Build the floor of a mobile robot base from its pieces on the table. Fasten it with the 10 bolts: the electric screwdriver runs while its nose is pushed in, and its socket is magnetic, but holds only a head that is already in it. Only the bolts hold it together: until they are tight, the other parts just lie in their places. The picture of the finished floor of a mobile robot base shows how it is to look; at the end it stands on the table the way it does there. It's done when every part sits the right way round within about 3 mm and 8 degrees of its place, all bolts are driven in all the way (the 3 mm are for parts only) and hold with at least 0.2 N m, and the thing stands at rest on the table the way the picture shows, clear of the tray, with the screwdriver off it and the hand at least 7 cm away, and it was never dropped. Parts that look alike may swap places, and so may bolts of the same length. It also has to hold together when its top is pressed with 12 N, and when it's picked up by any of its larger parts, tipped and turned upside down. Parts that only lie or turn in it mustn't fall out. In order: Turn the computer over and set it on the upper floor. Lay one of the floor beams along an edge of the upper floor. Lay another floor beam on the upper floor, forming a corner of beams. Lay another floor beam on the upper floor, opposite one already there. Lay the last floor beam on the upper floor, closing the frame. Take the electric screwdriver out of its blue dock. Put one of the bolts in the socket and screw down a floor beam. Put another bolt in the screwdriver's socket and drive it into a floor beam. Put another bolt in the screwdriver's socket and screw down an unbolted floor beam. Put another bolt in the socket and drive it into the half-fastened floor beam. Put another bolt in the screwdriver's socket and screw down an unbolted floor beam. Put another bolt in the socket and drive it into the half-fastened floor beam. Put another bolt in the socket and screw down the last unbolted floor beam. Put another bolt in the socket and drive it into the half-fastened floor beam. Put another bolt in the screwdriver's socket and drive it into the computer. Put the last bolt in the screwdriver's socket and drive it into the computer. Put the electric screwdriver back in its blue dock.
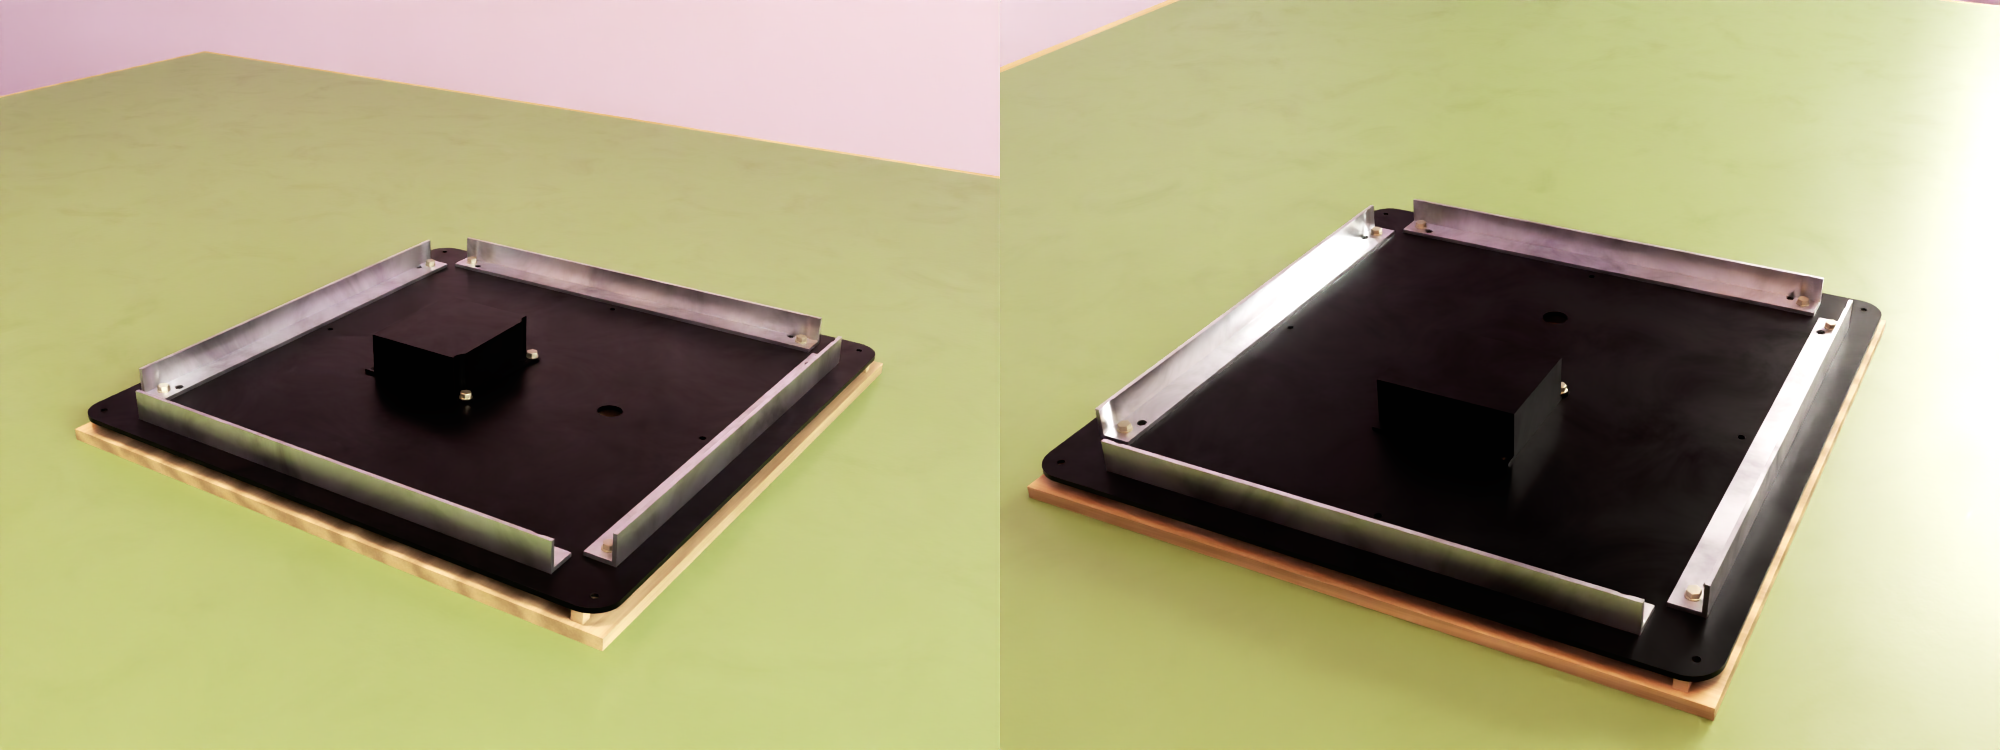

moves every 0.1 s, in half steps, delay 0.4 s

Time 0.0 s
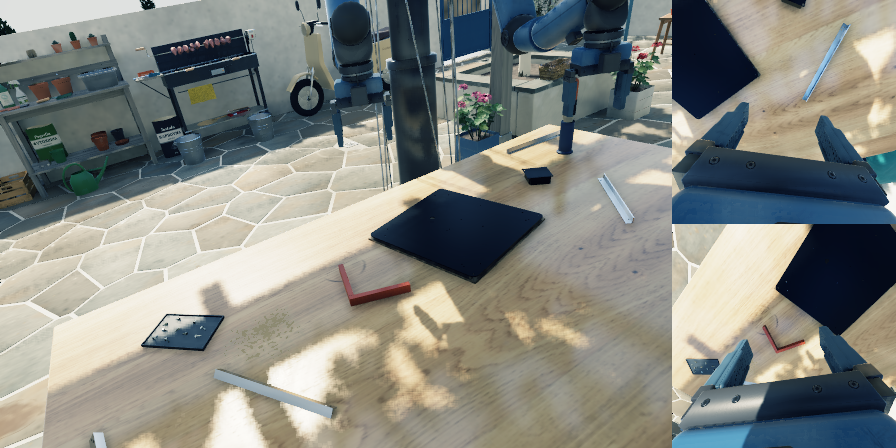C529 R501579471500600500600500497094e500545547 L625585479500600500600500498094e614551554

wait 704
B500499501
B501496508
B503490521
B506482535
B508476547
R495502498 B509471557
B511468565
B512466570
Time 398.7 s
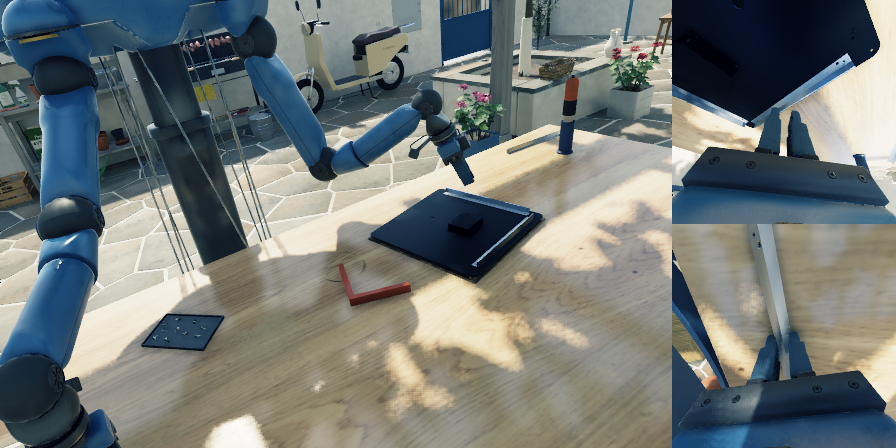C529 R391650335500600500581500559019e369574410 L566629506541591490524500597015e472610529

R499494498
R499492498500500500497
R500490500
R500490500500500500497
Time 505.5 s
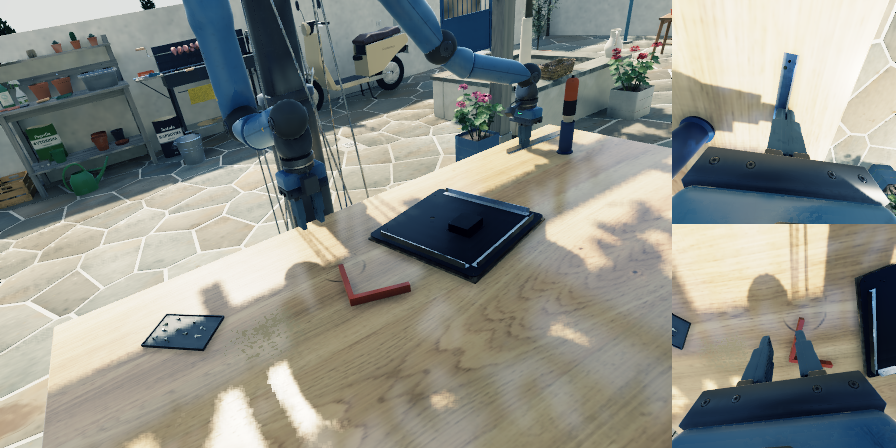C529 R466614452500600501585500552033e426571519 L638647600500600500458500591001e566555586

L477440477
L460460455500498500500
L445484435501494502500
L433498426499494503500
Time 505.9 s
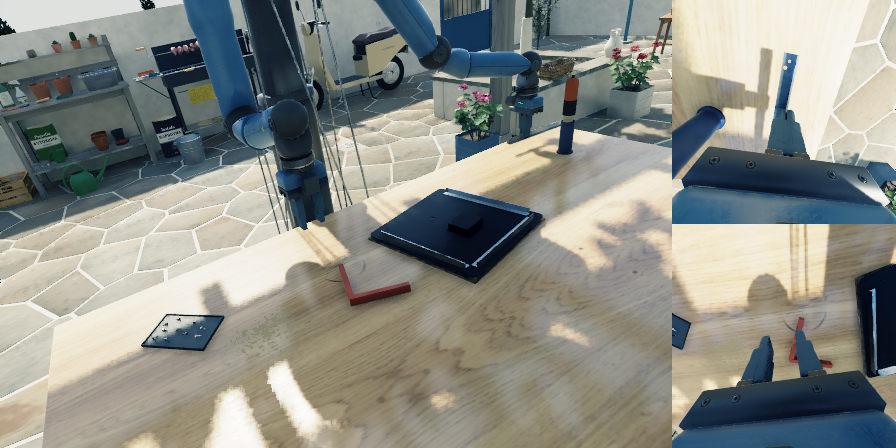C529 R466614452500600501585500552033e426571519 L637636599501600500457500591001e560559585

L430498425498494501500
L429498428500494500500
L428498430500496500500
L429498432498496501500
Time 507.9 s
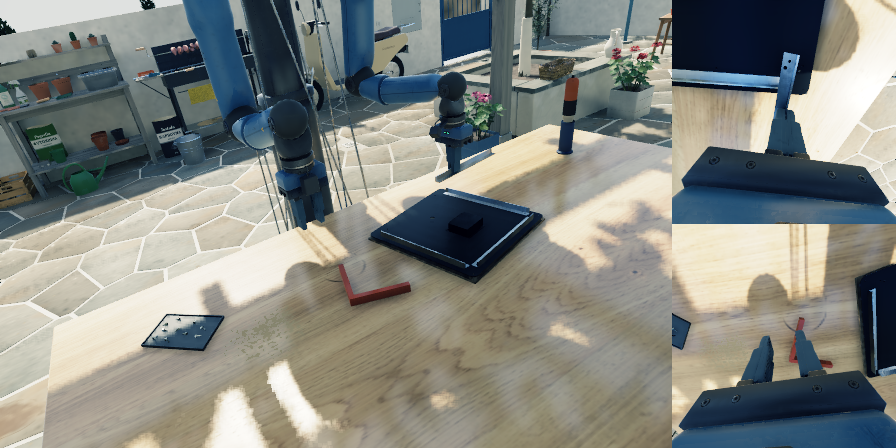C529 R466614452500600501585500552033e426571519 L558630529500600500440500580001e506569589

L418500443501496502500
L416502443501496502500
L416500443498494501500
L414500446498494501500
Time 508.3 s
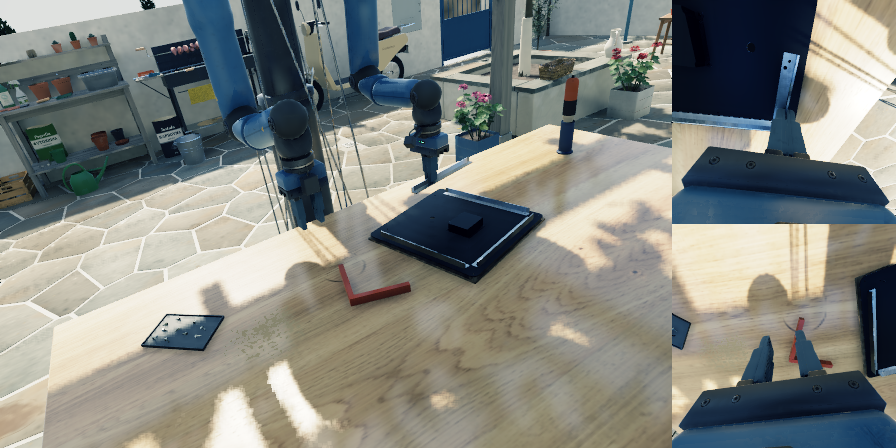C529 R466614452500600501585500552033e426571519 L541630518501600500438500578001e509569592

L416500450499496503500
L426508459499496503500
L439520467
L463526479
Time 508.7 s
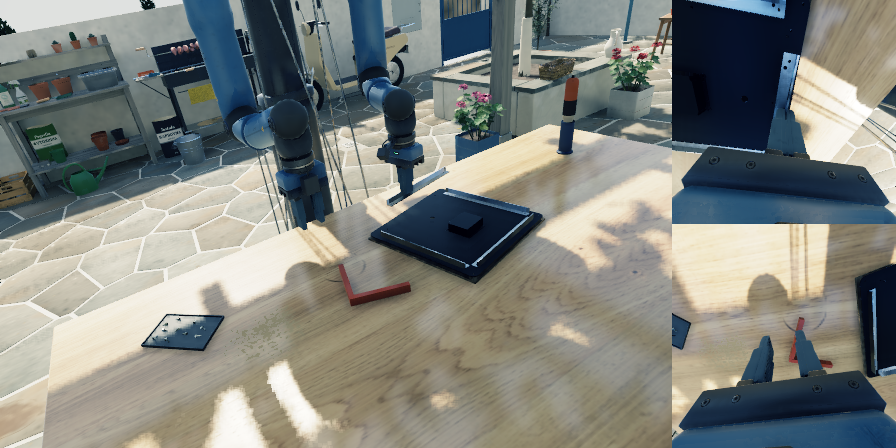C529 R466614452500600501585500552033e426571519 L520630504501600500434501575001e516571584

L485526493
L495516498
hold
hold
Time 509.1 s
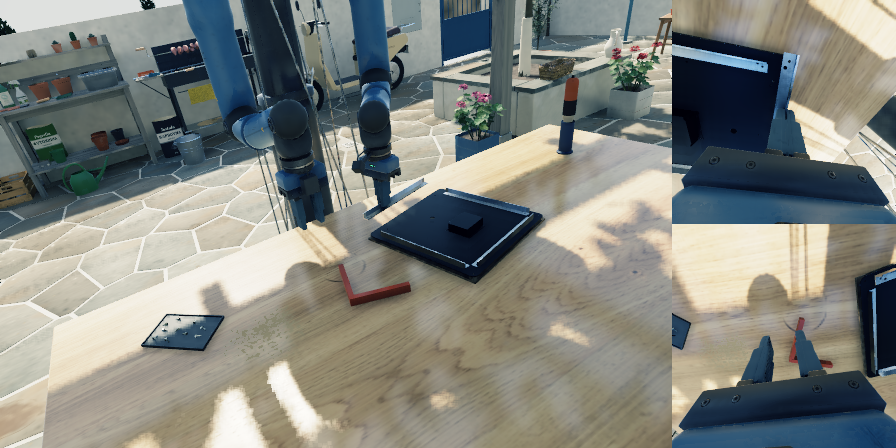C529 R466614452500600501585500552033e426571519 L507634497500600500433500574001e517571577

hold
hold
hold
hold
hold
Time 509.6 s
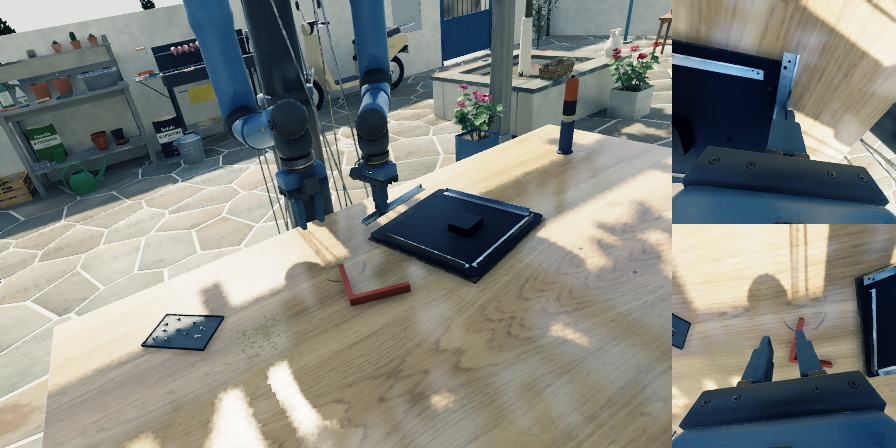C529 R466614452500600501585500552033e426571519 L507636497500600499433500574001e516571577

L500500500
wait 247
L508500504502498499500
L517504507
L529508511
L539510514
L540514515502500499500
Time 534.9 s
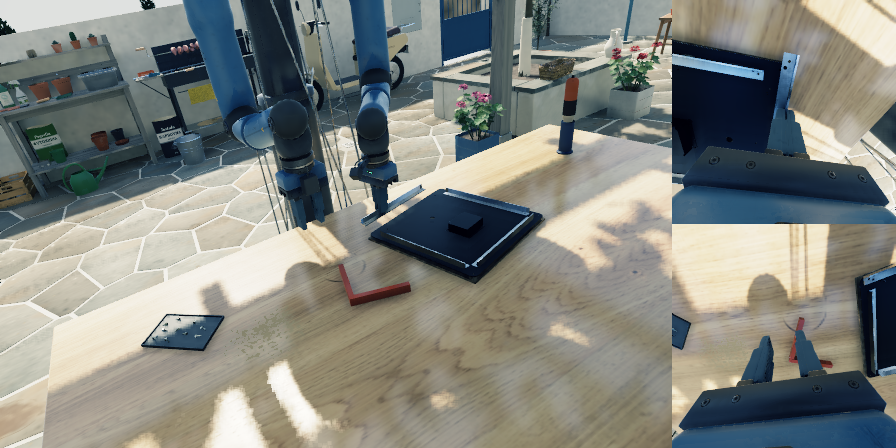C529 R466614452500600501585500552033e426571519 L507636497500600499433500574001e516571577

L537518514
L524520508
L510522503
L502518499
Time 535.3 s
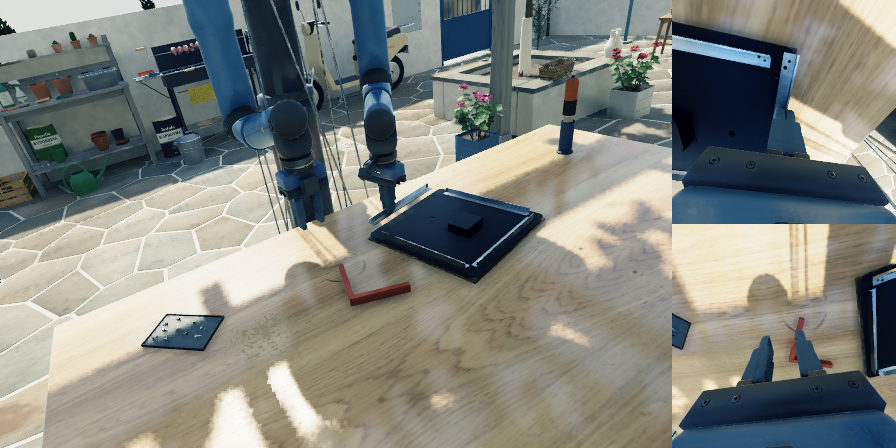C529 R466614452500600501585499552033e426571519 L513638499500600500432500574001e517571579

L501512497
L500506500
L501504502
hold
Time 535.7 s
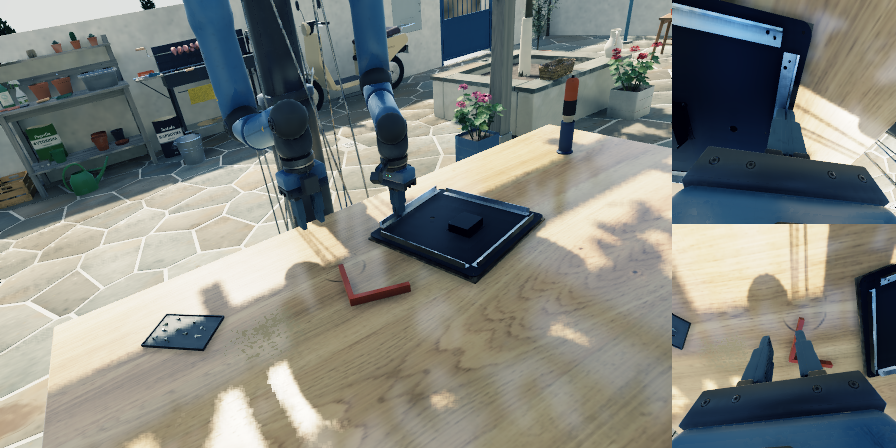C529 R466614452500600501585500552033e426571519 L518642501500600501432499574001e516571579

L500502500
hold
hold
hold
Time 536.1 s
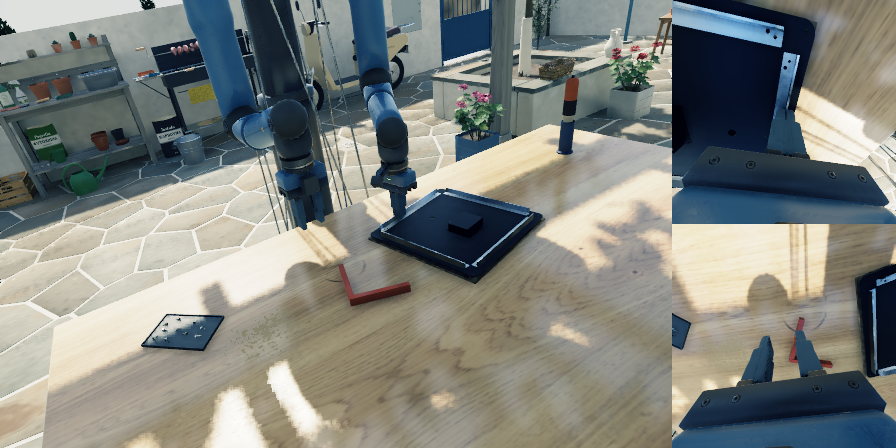C529 R466614452500600501585500552033e426571519 L518644501500600501432499574001e516571579

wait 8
L500502500502498499514
hold
hold
hold
hold
L500500500500500500500
hold
hold
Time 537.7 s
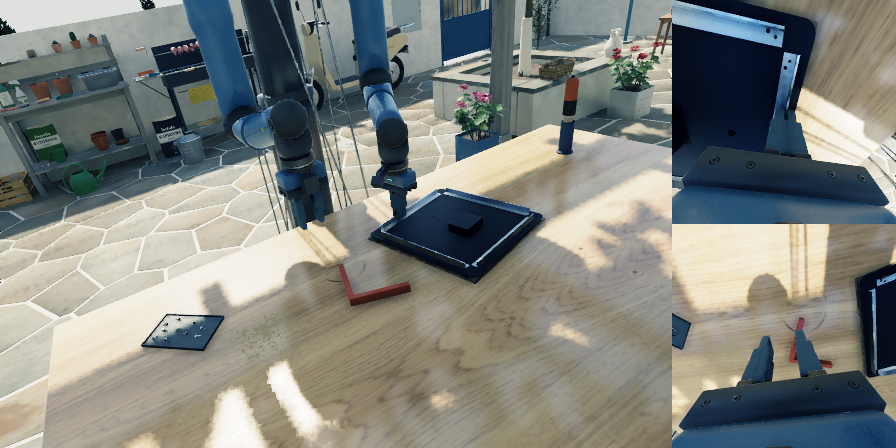C529 R466614452500600501585500552033e426571519 L518645501500600501432499573015e516571579

hold
hold
hold
hold
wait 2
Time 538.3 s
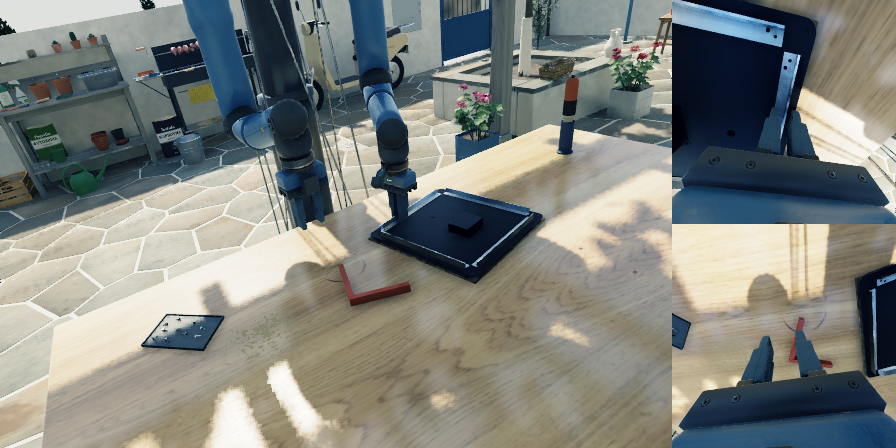C529 R466614452500600501585500552033e426571519 L518645501500600501432499573015e516571579

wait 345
L500494500
L498484501
L498472501
L500452500
L508438505500502500500
L524438515497504499500
L543442525497506499504
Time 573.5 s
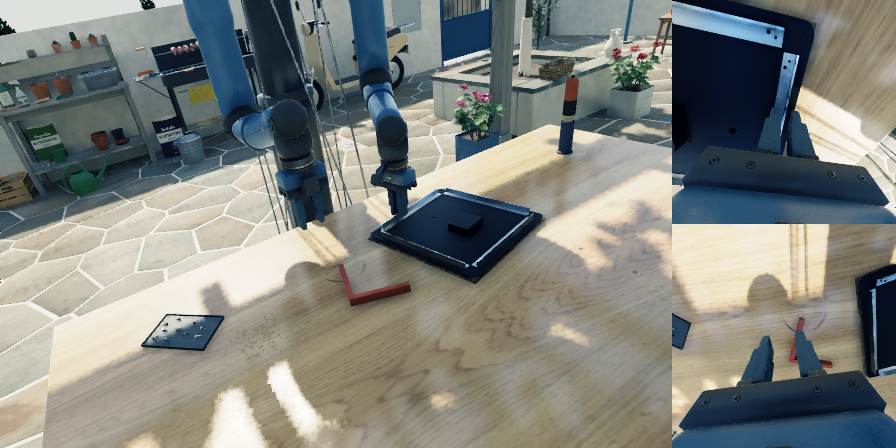C529 R466614452500600501585500552033e426571519 L518641501500600501432499573015e516571579

L561446533497510499500
L573448537496512499500
L577452542496510499500
L578454544497510497505
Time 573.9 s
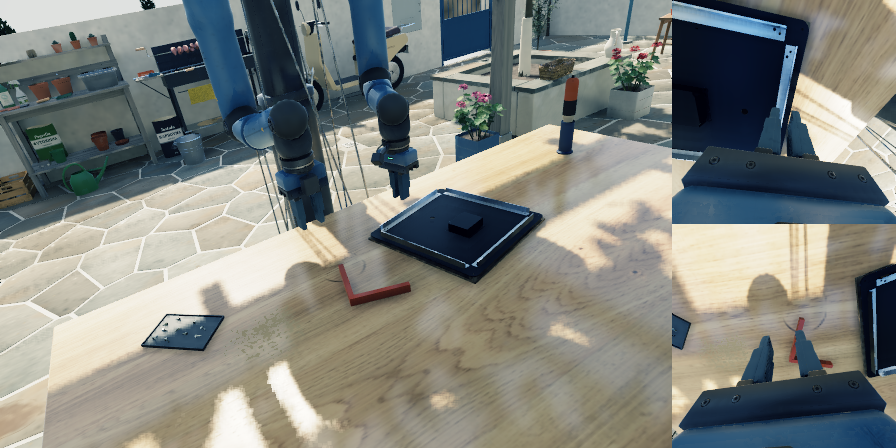C529 R466614452500600501585499552033e426571519 L522629503500600500434500575015e516571582

L580458544498512494500
L582460545498512494500
L583462542496512495500
L585462540496512495506
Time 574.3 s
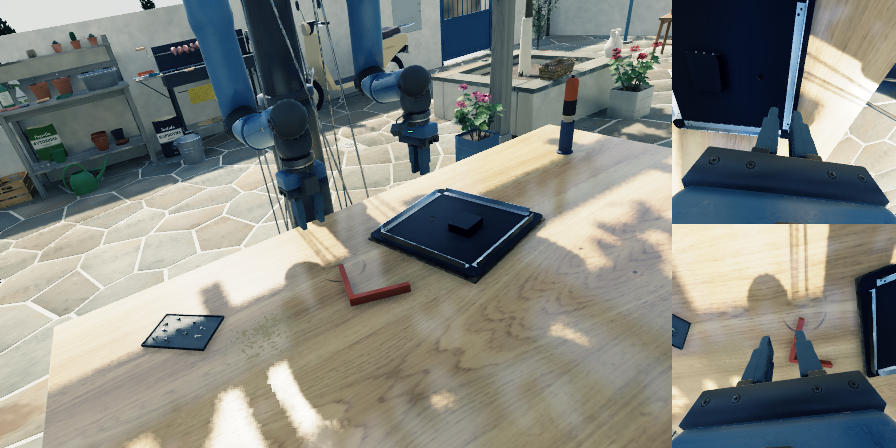C529 R466614452500600501585499552033e426571519 L540617513501600496440504580024e512570589

L583462542498512494500
L584462544500512494500
L585464542499512492500
L585466540499512492506
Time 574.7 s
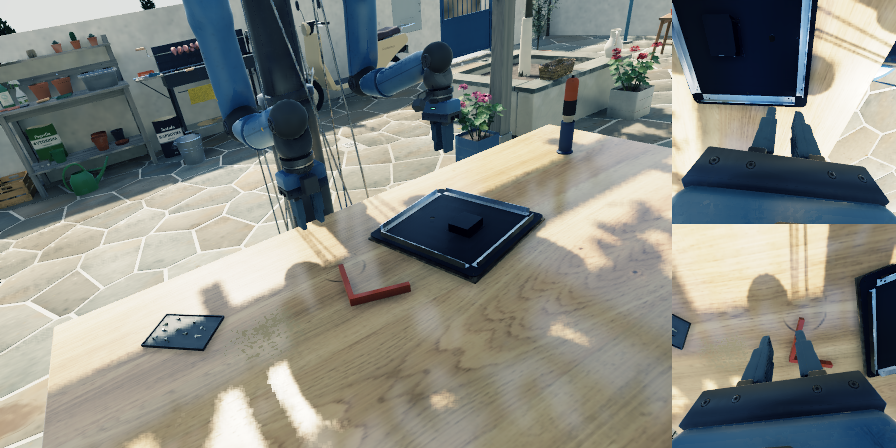C529 R466614452500600501585499552033e425571519 L558608522503600492448508585030e508570587

L585466540499512492500
L585468542501512491500
L586470543501512491500
L588472545501512491506
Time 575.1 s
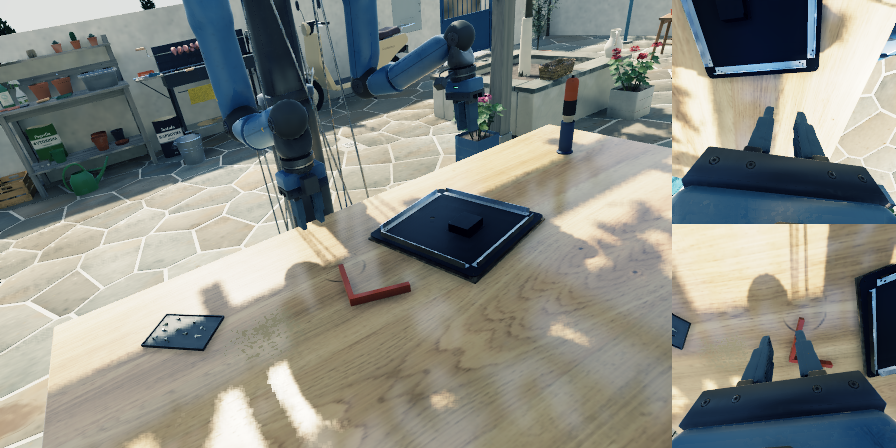C529 R466614452500600501585499552033e426571519 L576600532507599490457512589036e511571580

L592474548503512490500
L592476550503512490500
L590478548505512490500
L589480546505512490506
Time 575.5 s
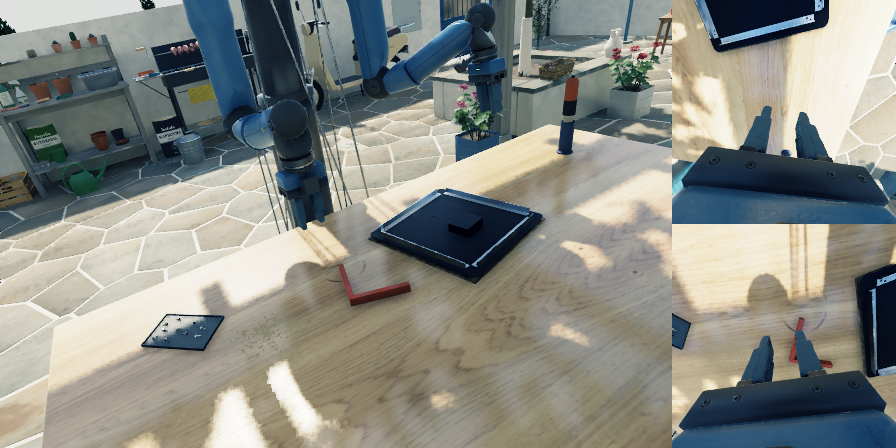C529 R466614452500600501585499552033e426571519 L595593541512599489466515593042e522571575

L588482545505512492500
L588482545505512492500
L588484545507512489500
L588488545507510491506
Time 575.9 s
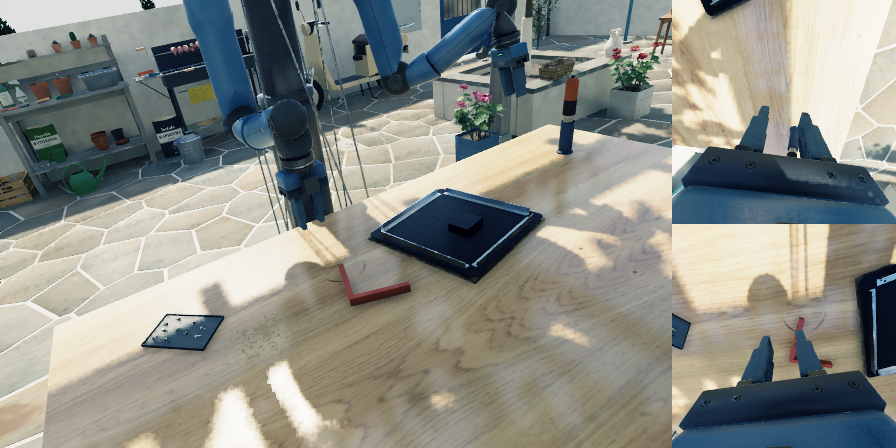C529 R466614452500600501585499552033e426571519 L612589551517598490475514596047e532569573

L589490546509510490500
L588492549509512490500
L587494547510512492500
L587494545510510492500
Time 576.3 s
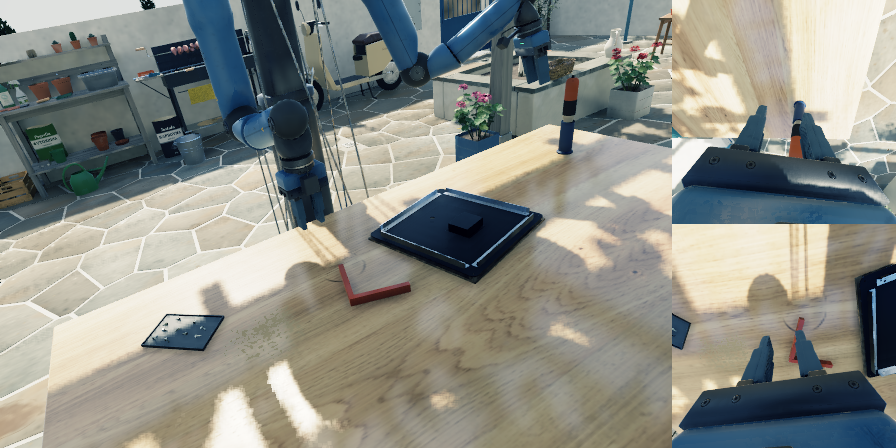C529 R466614452500600501585499552033e426571519 L634585562522597493485511598054e550564573

L579496542510510492500
L566498536508508493506
L542498523505504496500
L521498511503502497500
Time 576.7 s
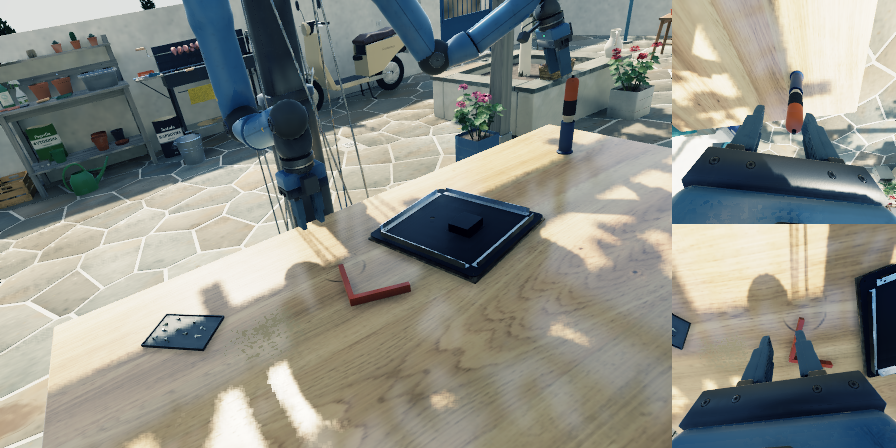C529 R466614452500600501585499552033e426571519 L653584572527596497495504600054e564558576

L508498504
hold
hold
L500500500
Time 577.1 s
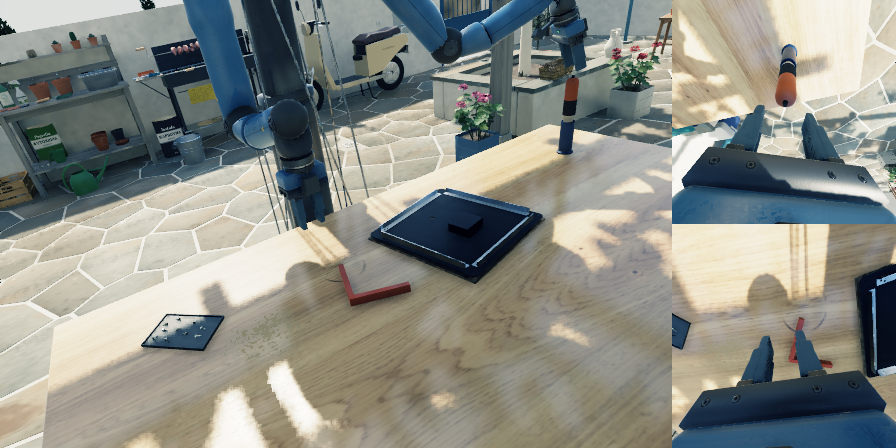C529 R466614452500600501585500552033e426571519 L664584578530595500499500600060e570553577

hold
hold
hold
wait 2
L500500500
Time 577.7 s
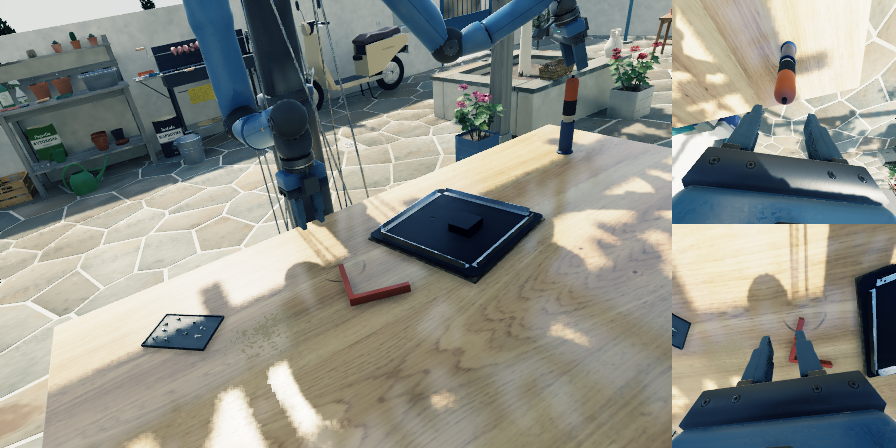C529 R466614452500600501585500552033e426571519 L664583578531595500499500600060e570553577

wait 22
L500502500
L500512500
L499524498
L499536496
L499542496
L499542498
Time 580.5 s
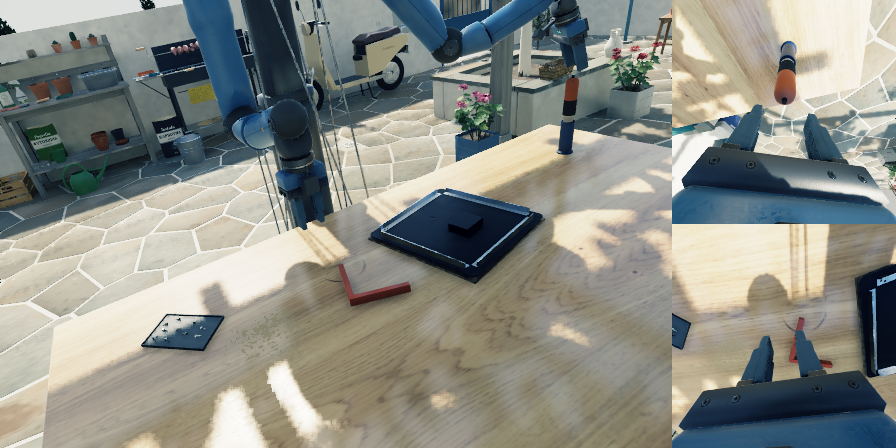C529 R466614452500600501585500552033e426571519 L664585578531595500499500600060e570553577

L500540500
L501538502
L501536502
L498538501
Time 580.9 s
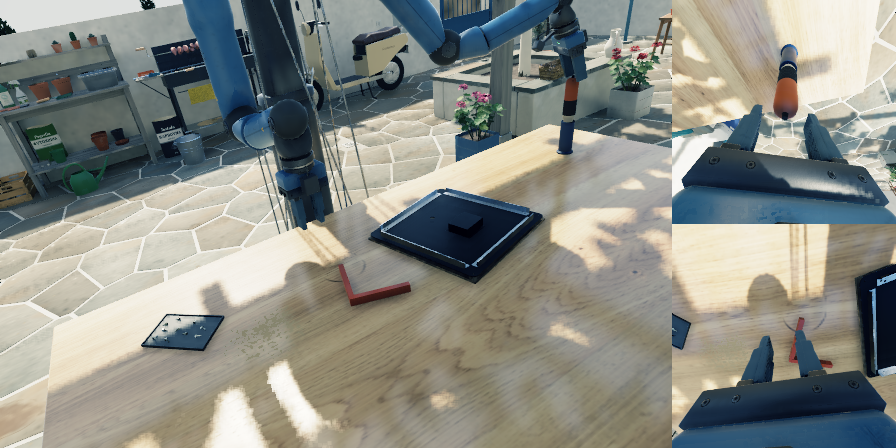C529 R466614452500600501585500552033e426571519 L664594577531595500499500600060e568555577

L500536500
L500530500
L500522500
hold
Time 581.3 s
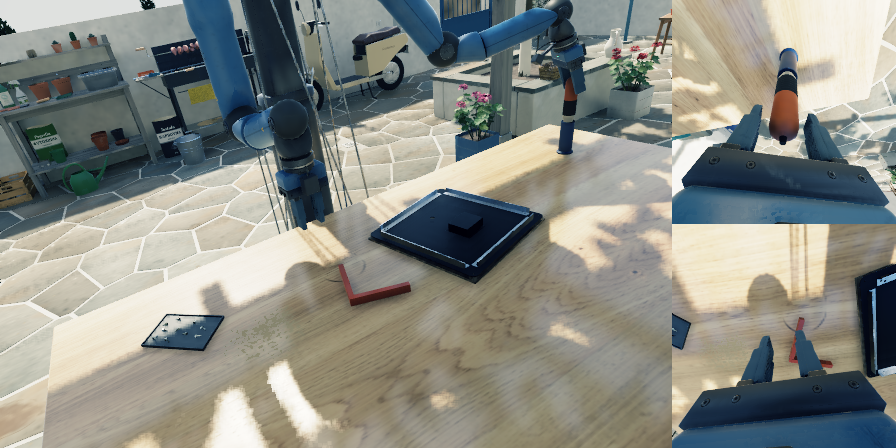C529 R466614452500600501585500552033e426571519 L664601578531595500499500600060e567556577

hold
L498500501502500499460
L498500501502500499460
L500498500500500500460
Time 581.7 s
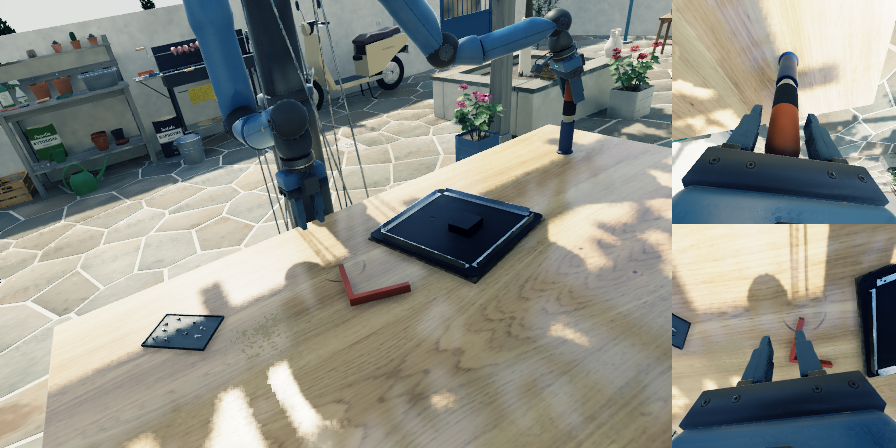C529 R466614452500600501585500552033e426571519 L664607578531595500499500600060e566556577

hold
L500500500500500500460
L500500500500500500490
L500500500500500500490
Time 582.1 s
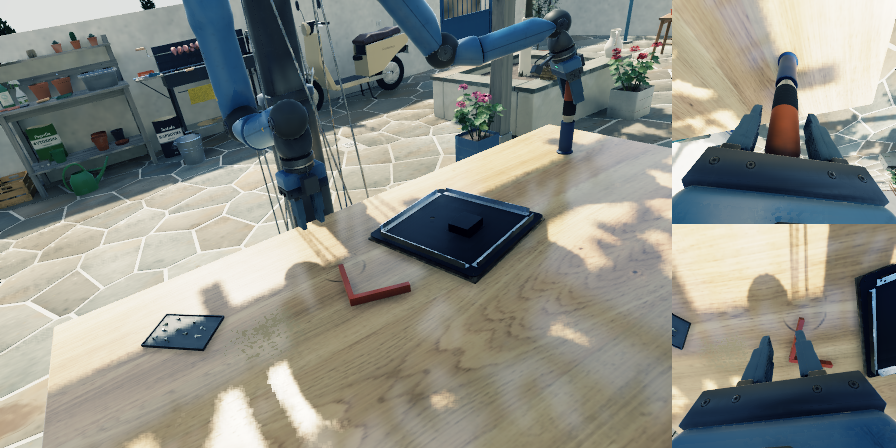C529 R466614452500600501585500552033e426571519 L664607578531595501499499600057e566556577

L500500500500500500490
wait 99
R497500499500500500505 L500498500
R488506496500504500500 L498490501
R475512490500508500518 L498476501
R457520481500516500500 L499452503
R439528473500522500517 L499432503
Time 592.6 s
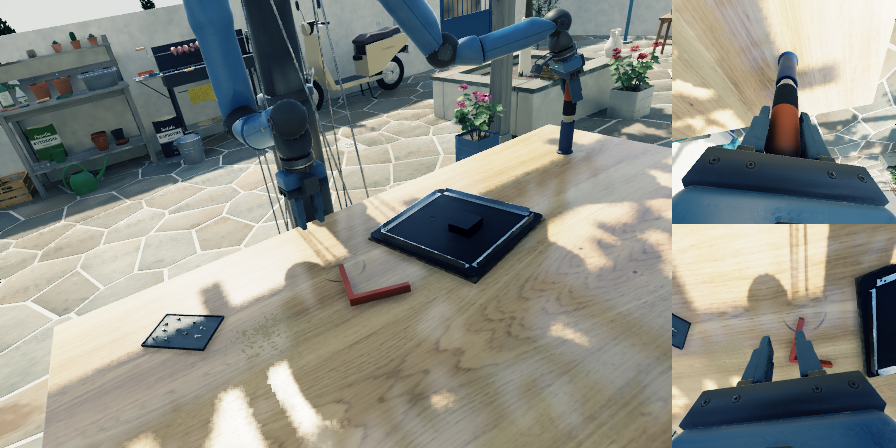C529 R466614452500600501585500552033e426571519 L664607578531595501499499600039e566556577

R424536466498526501500 L496428501
R419542463498530501516 L497428499
R424540466500528500500 L499428498
R436532470500524500505 L500428500
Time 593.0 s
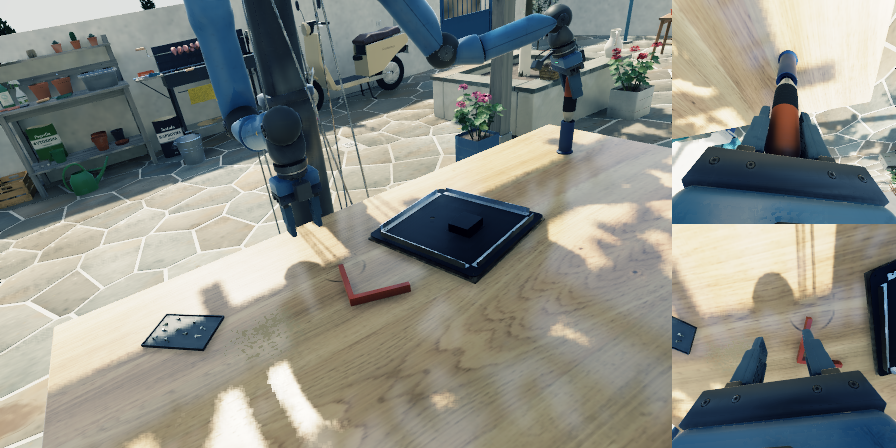C529 R459618449500600501590499544058e424571520 L664601578531595501499499600039e567556577

R453520481499516503500 L492430503
R471510491499508503500 L482438509500498500500
R486504497498504501500 L464466519500496500500
L454494527500496500500
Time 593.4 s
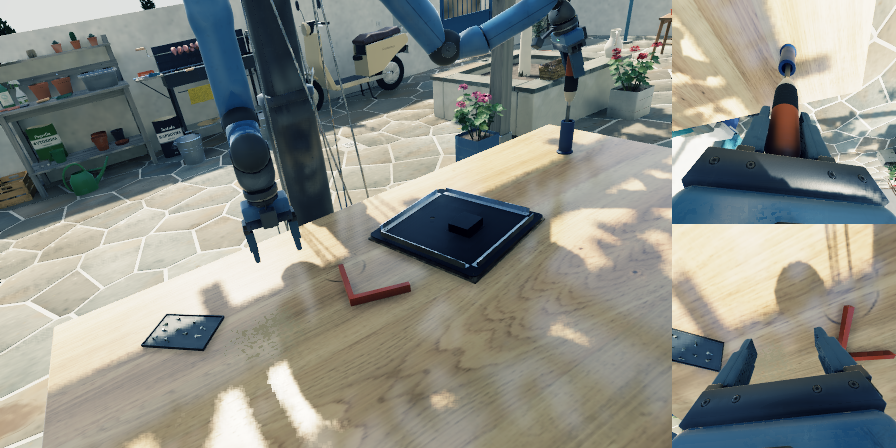C529 R444625442501600501596499527081e424571519 L663587578531595501499499600039e569554577

L461504522498496501500
L478502514
L489500506
hold
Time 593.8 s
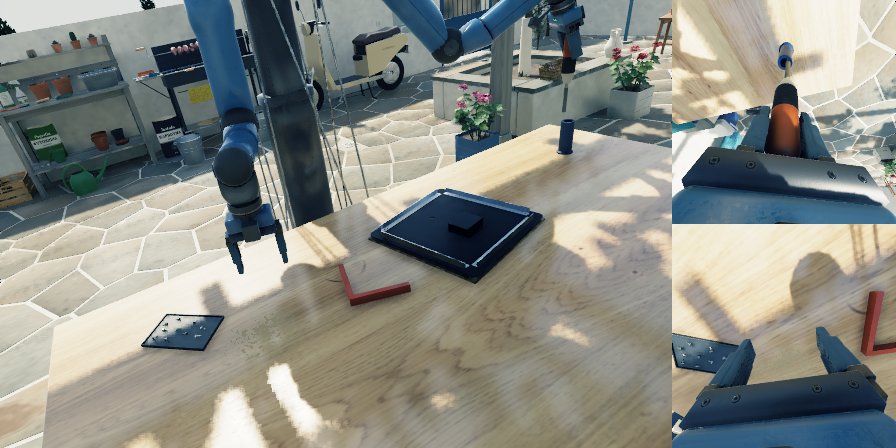C529 R437629440500600501598500518086e423571518 L658576581531595501497499600039e567556578

hold
hold
hold
hold
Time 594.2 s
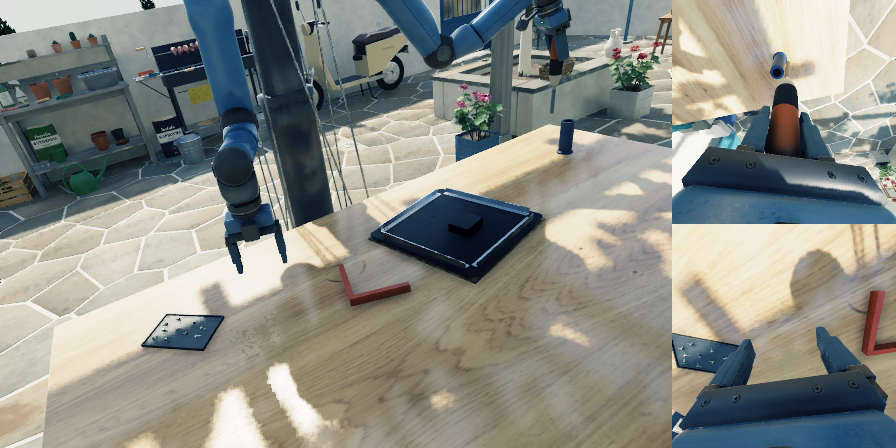C529 R437629440500600500598500518086e423571518 L654577583530595501496500600039e565557579

hold
hold
B500498500
B500491500
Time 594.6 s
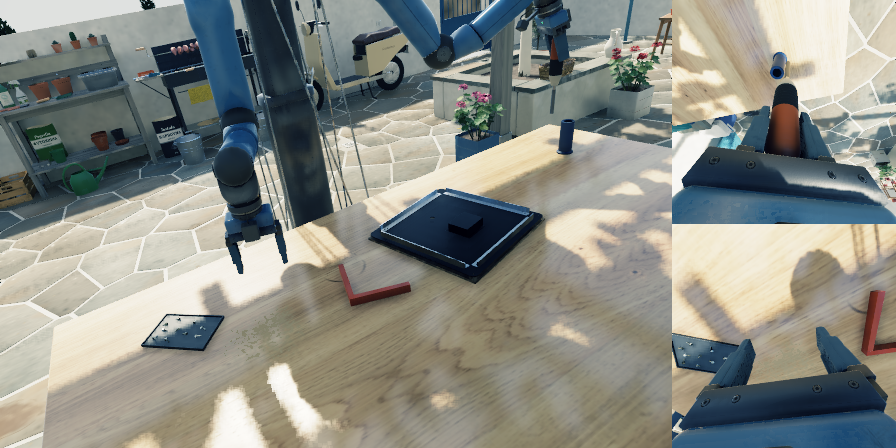C529 R437629440500600501598500519086e423571518 L654576583530595501496500600039e565557579

L497496499 B500479500
B500467500
B499457500
B499450500
B500446500
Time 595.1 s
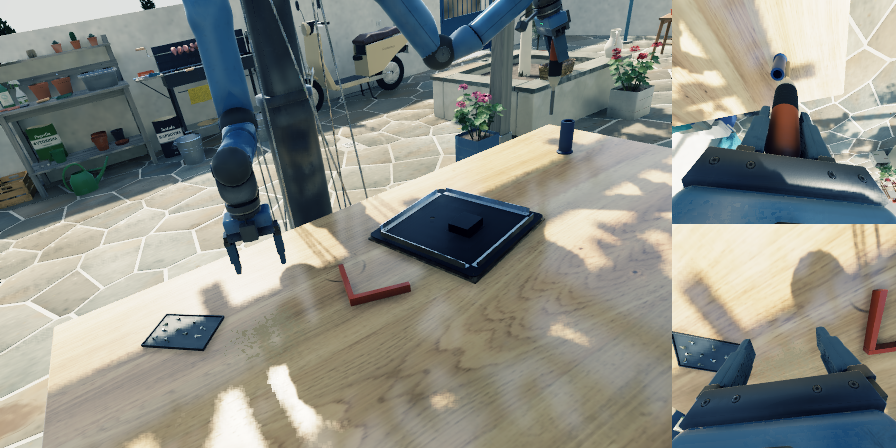C529 R435628439499600500598501519086e422571517 L652577583530595501496500600039e563557578

B500445500
B499448500
B499454500
B500462500
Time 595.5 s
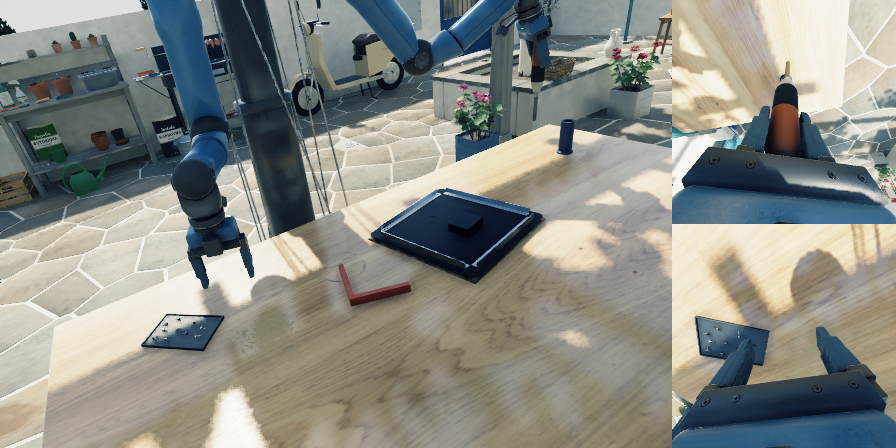C529 R414629427500600501598500519086e401571506 L631576571531595501496500600039e542557567

B500472500
B500484500
hold
hold
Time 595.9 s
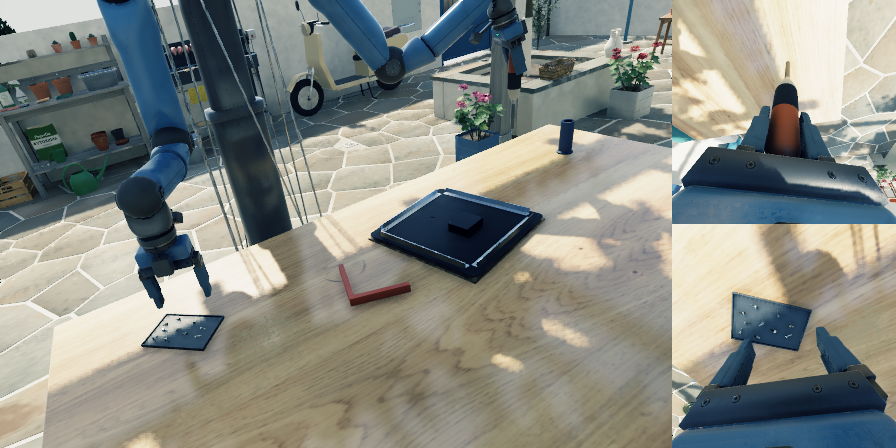C529 R396629417500600501598500519086e382571496 L612576561531595501496500600039e524557557

hold
hold
hold
hold
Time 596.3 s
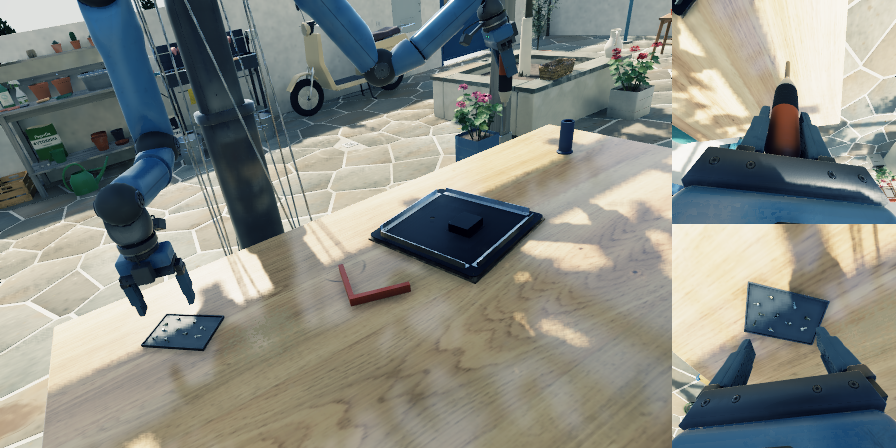C529 R392629415500600501598500518086e379571494 L609576559531595501496500600039e520557555

hold
hold
hold
hold
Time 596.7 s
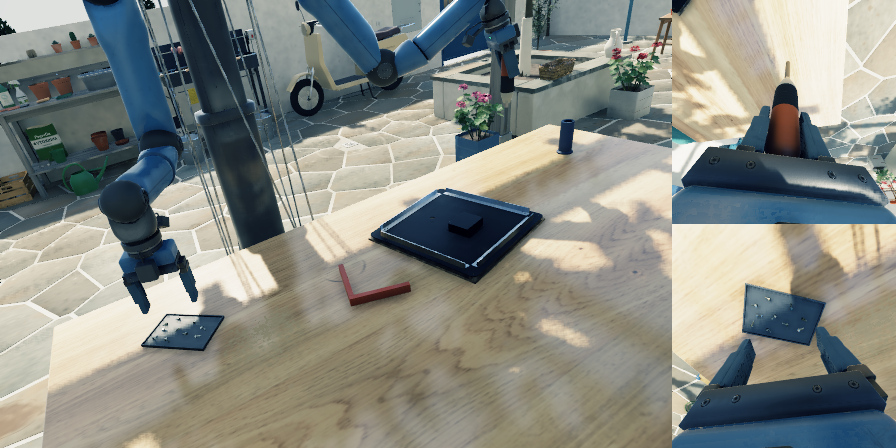C529 R392629416500600501598500519086e379571494 L609576559530595501496500600039e520557555

hold
hold
hold
hold
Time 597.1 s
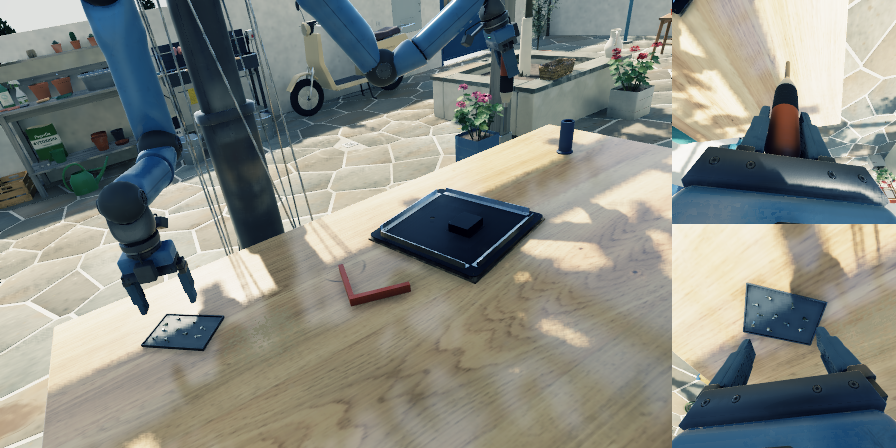C529 R393629416500600501598500519086e379571494 L609577559530595501496500600039e520557555

hold
hold
hold
hold
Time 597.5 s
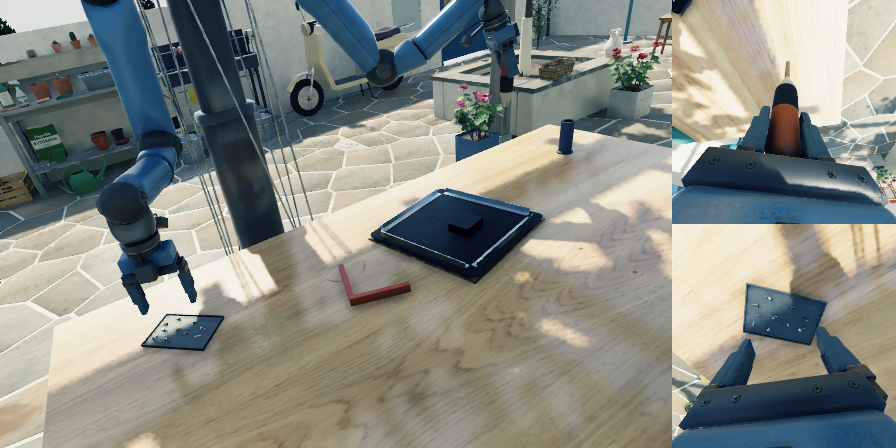C529 R392629416500600501598500519086e379571494 L609576559530595501496500600039e520557555

hold
hold
hold
hold
hold
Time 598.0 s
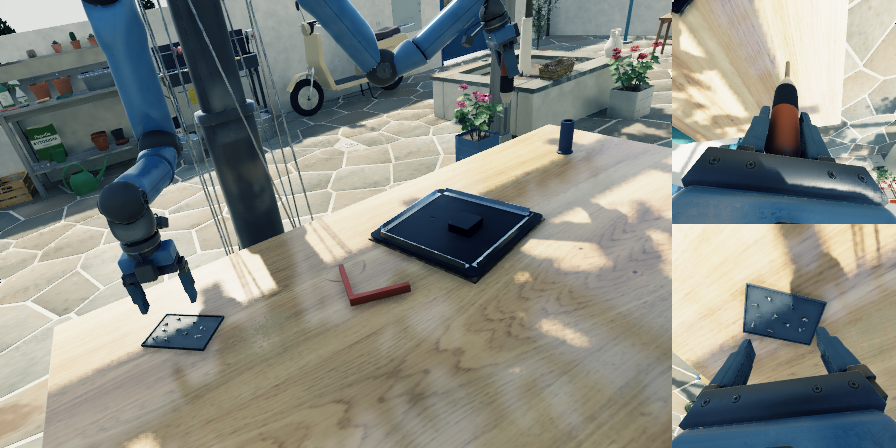C529 R393629416500600501598500519086e379571494 L609577559530595501496500600039e520557555

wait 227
R498500501500498500497
R496504501499490498500
R492510503498478494500
R489516504498462488497
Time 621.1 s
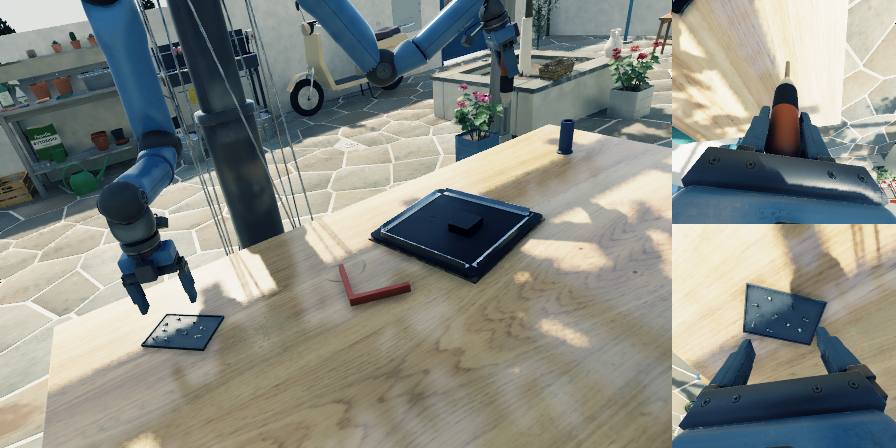C529 R393629416500600501598500519086e379571494 L609577559530595501496500600039e520557555

R487520505496448484500
R483524506492436484497
R483526506488430483500
R482526509483430483497
